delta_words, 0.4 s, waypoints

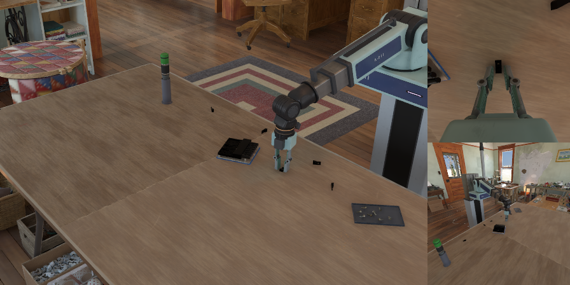R 232 1019 1585, 0 100 0, 85 0 -52, 22. Base. Camera 1040, 0 50 86, 100 1 0

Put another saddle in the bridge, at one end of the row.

R down 2 close 12
